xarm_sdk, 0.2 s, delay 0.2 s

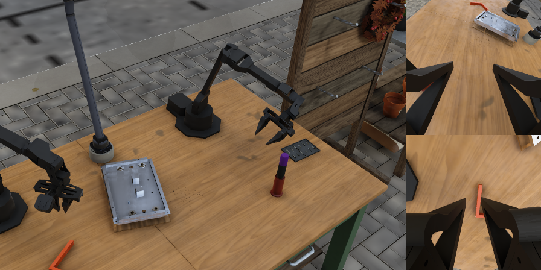R 324 -329 921, -1 0 -100, 80 61 -1, 23. L 455 462 948, -4 -84 -54, -99 -5 15, 60. Camera 1455 -764 2194, -58 52 -63, 63 77 7
right.set_servo_cartesian([323.5, -329.1, 920.9, -179.6, -0.1, 127.3])
right.set_gripper_position(292)
left.set_servo_cartesian([454.9, 461.6, 948.0, 164.3, -55.7, -74.0])
left.set_gripper_position(766)

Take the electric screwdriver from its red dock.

right.set_servo_cartesian([323.5, -328.9, 921.1, -179.6, -0.2, 127.2])
left.set_servo_cartesian([527.9, 491.8, 956.1, 171.0, -64.1, -78.3])
